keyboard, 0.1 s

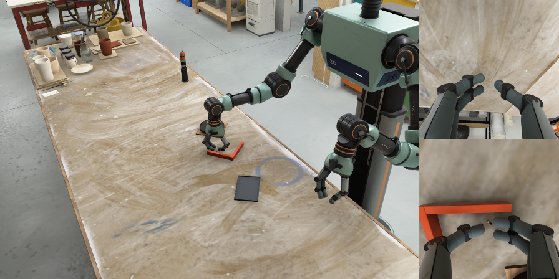R -33 1100 1504, 1 100 0, -91 1 41, 12, tips 0 -15 129, 12 14 131, -12 14 131. L 322 882 930, -27 93 -25, 61 -4 -79, 17, tips 0 18 146, 12 -16 146, -12 -16 146. Base. Camera 1108, -3 57 82, 100 6 0

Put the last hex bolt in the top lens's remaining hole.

R> a1 f2
